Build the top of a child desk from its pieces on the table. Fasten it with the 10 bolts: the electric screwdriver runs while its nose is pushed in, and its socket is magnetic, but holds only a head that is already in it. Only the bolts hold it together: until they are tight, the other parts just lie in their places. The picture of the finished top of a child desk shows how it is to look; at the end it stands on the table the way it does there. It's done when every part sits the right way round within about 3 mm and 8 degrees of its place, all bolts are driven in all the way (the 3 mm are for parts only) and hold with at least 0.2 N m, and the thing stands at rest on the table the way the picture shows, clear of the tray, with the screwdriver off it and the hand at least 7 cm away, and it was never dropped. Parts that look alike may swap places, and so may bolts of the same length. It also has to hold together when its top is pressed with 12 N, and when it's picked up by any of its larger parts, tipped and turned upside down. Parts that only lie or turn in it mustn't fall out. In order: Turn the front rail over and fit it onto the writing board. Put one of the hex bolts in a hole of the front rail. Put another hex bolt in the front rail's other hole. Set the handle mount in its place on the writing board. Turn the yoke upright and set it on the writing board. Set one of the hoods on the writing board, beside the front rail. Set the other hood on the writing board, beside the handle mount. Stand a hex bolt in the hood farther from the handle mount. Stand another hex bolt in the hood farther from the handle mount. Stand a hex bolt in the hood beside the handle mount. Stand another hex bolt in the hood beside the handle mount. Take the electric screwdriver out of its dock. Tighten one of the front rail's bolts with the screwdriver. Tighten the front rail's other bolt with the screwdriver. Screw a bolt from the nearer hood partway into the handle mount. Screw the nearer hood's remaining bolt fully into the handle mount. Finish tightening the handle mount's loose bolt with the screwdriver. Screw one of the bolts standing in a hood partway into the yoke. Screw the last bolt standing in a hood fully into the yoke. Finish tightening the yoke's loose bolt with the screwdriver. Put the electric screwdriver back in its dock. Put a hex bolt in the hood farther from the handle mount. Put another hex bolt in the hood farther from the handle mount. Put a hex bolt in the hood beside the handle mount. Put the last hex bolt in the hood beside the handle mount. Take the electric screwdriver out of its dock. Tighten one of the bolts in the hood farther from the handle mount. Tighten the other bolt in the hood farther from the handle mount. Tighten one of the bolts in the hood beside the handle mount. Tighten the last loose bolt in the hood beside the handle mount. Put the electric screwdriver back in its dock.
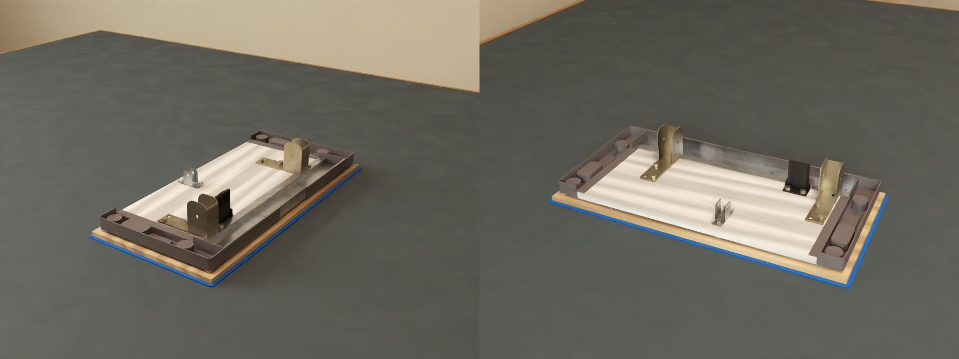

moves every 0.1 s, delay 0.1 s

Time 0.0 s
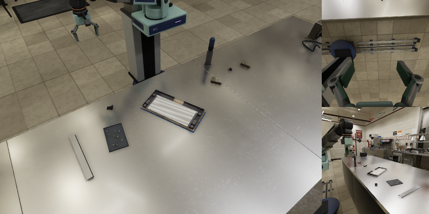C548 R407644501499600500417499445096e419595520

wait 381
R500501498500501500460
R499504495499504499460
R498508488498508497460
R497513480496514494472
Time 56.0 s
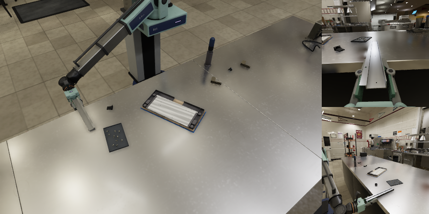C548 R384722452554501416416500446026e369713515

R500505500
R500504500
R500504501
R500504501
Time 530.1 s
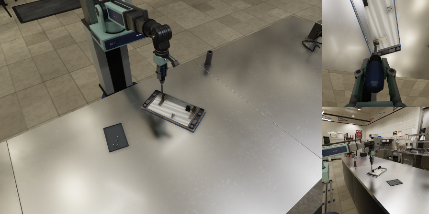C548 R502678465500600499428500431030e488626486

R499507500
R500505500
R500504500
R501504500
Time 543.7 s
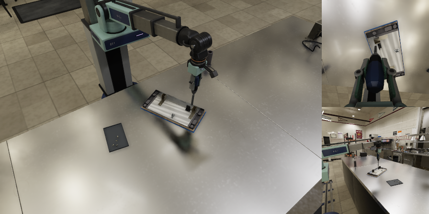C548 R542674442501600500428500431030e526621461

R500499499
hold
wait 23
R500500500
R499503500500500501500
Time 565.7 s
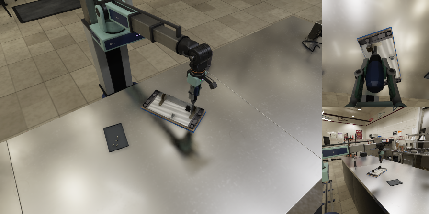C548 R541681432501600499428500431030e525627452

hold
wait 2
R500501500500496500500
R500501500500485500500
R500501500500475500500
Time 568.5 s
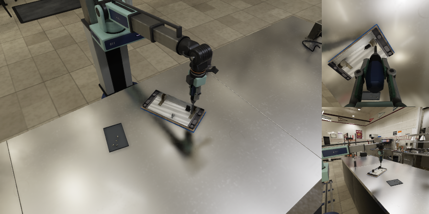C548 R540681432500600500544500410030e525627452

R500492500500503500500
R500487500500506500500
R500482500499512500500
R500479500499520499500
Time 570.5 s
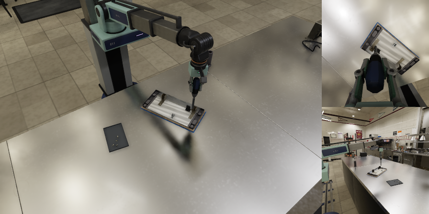C548 R541670432501600498400501506030e525617453

R500508500501533500500
R500507500501525500500
R500505500501516500500
R500504500500509500500
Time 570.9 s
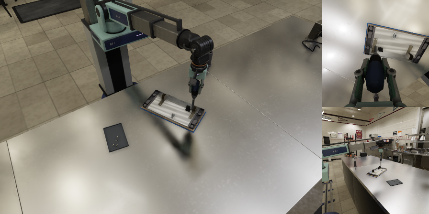C548 R541673432500600499407501536030e525620452

hold
R500500500500502500500
hold
hold
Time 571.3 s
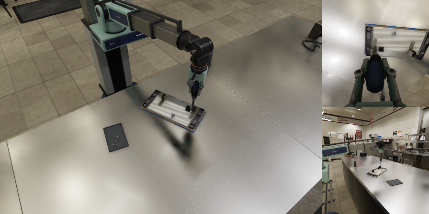C548 R541674432500600499409501541030e526620452

hold
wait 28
R500501500
R500504500
R500508500
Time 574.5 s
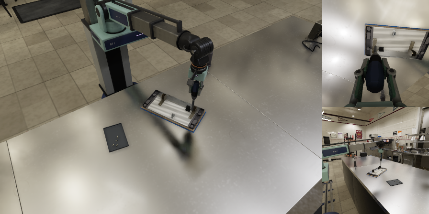C548 R541674432500600499409501541030e526621452

R499512500
R499514500
R499513500
R500509500
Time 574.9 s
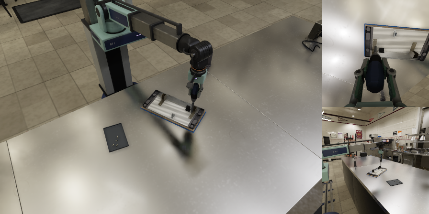C548 R541679432500600499409501541030e525625452

hold
hold
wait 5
R500500500
R500502500
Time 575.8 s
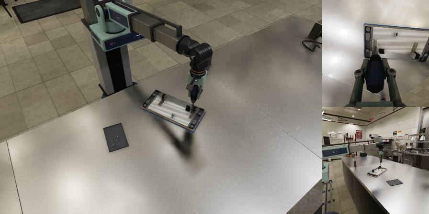C548 R541680432500600499409501541030e525626452

hold
R500502500
R500501500500493500500
R500500501500485500500
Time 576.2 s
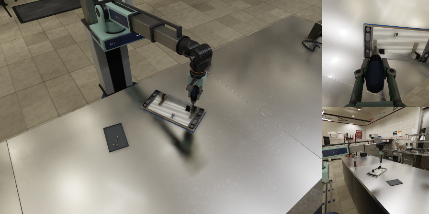C548 R541681432500600499408501540030e525627452

R500499501500479500500
R500499501500476500500
R500499501500475500500
R500500500500475500500
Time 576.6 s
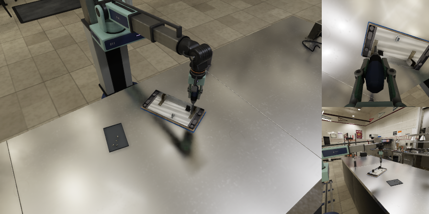C548 R541681432500600498401500511030e525627453

R500500500500475500500
R500499500501475500500
R500499500501475500500
R500499500501475500500
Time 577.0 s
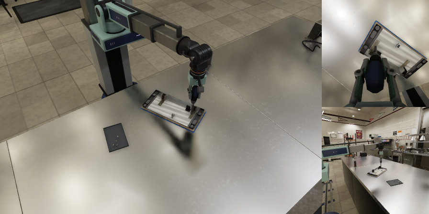C548 R541681432500600499401500485030e525627452

R500499501500475500500
R500500501500475500500
R500500501500475500500
R500500500501475500500
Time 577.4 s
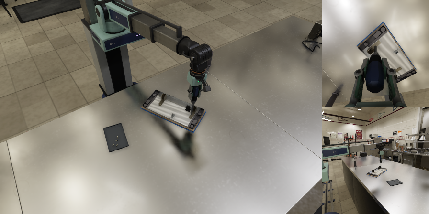C548 R541681432500600499410500457030e525627452

R500499500501475500500
R500499500501475500500
R500499500501481500500
hold
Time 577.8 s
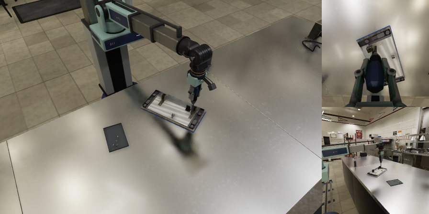C548 R541681432500600499425500433030e525627452

hold
hold
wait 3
R500499501
R500496501
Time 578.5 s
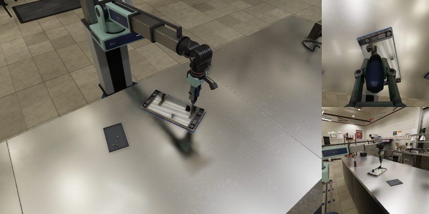C548 R541681432500600500428500431030e525627452

R500493501
R500492500
R500494500
hold
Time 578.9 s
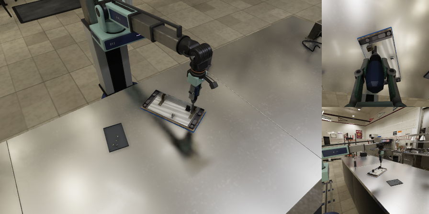C548 R541680432500600500428500431030e525625452

hold
hold
R500499500499500500500
hold
hold
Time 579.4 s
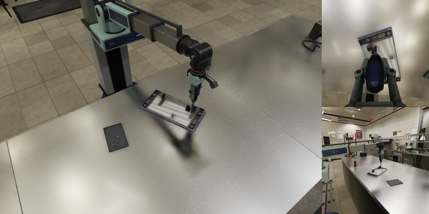C548 R541679432500600500428500431030e525625452

hold
R500497500
R500494501
R500488501
R500485501
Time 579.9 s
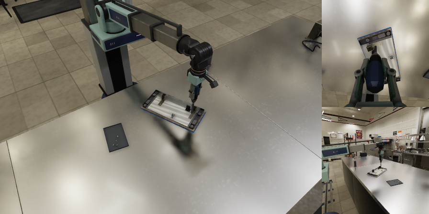C548 R541678432500600499428500431030e525624452

R500485500
R500488500
hold
hold
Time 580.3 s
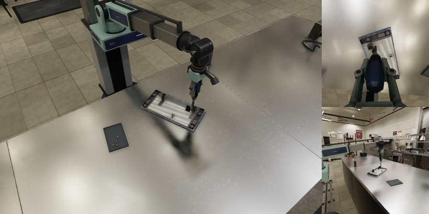C548 R541674432500600499427500431030e526620452

hold
hold
hold
hold
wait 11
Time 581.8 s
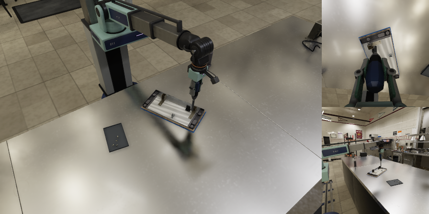C548 R541674432500600499427500431030e526620452

hold
hold
hold
hold
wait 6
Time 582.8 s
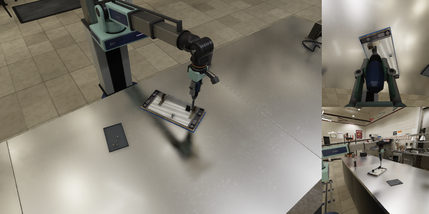C548 R541674432500600499427500431030e526620452

hold
hold
hold
hold
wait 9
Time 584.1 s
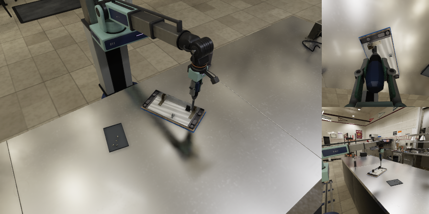C548 R541674432500600499427500431030e526620452

hold
hold
hold
hold
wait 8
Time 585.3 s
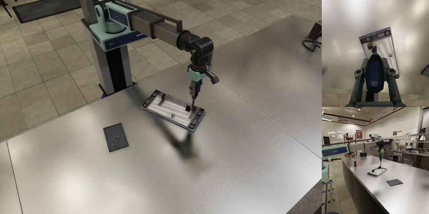C548 R541674432500600499427500431030e526620452

hold
hold
hold
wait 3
R499498500
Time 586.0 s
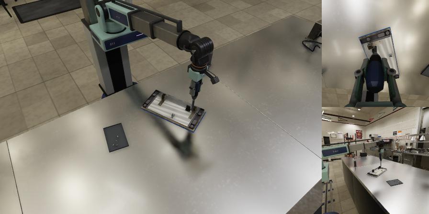C548 R541674432500600499427500431030e526620452

R498496502
R497495505
R496495509
R495496511
R494497512
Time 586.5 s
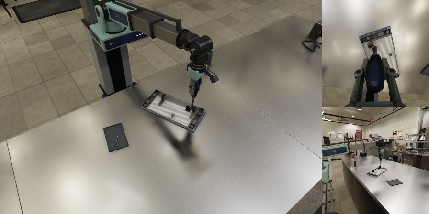C548 R540672434500600499427500431030e524619454

R494499511
R496501509
R497502506
hold
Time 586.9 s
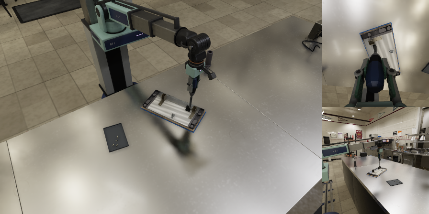C548 R538672438500600499428500431030e523619457

hold
hold
hold
hold
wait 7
